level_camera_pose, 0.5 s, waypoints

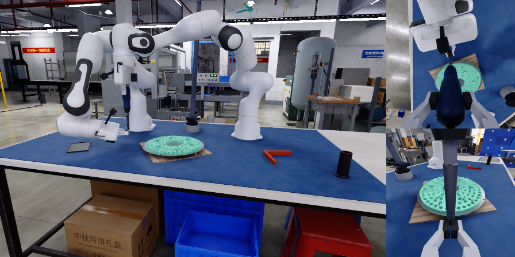R -317 278 1009, 95 17 26, 26 0 -96, 2. L -306 86 1014, 0 100 -1, -3 1 100, 36. Camera 380, 0 24 97, 100 -1 0
R421569502595517526526500404002 L424521503500600499497501600036

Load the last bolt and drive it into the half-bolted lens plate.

R421569502595517526526500404000 L423523503500600499497501600027
